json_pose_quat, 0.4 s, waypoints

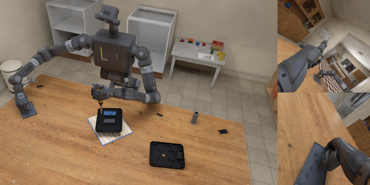R 506 -460 29, 4 0 -100, 68 73 3, 0, tips 17 39 107, 19 51 108, 7 45 63, -10 43 56, -22 42 51. L 454 31 346, -19 -97 12, -97 17 -16, 0, tips 66 -95 79, 21 -45 80, 5 -41 77, -11 -41 76, -29 -47 75. Base. Camera 1317 509 1126, -75 -17 -65, -28 96 7
{"right": {"position": [0.506, -0.460, 0.029], "rotation": [0.017, 0.366, 0.930, 0.008], "gripper": 0.000, "thumb": [0.017, 0.039, 0.107], "index": [0.019, 0.051, 0.108], "middle": [0.007, 0.045, 0.063], "ring": [-0.010, 0.043, 0.056], "little": [-0.022, 0.042, 0.051]}, "left": {"position": [0.454, 0.031, 0.346], "rotation": [0.539, 0.379, -0.544, 0.520], "gripper": 0.000, "thumb": [0.066, -0.095, 0.079], "index": [0.021, -0.045, 0.080], "middle": [0.005, -0.041, 0.077], "ring": [-0.011, -0.041, 0.076], "little": [-0.029, -0.047, 0.075]}, "base": [0.000, 0.000, 0.000]}

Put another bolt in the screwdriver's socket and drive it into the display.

{"right": {"position": [0.485, -0.390, 0.056], "rotation": [0.156, 0.193, 0.963, 0.104], "thumb": [0.020, 0.059, 0.092], "index": [0.024, 0.033, 0.093], "ring": [-0.010, 0.042, 0.057]}, "left": {"position": [0.458, -0.025, 0.359], "rotation": [0.541, 0.377, -0.548, 0.514], "thumb": [0.065, -0.096, 0.080], "index": [0.022, -0.045, 0.077], "middle": [0.005, -0.041, 0.073], "ring": [-0.011, -0.041, 0.072], "little": [-0.029, -0.047, 0.074]}}
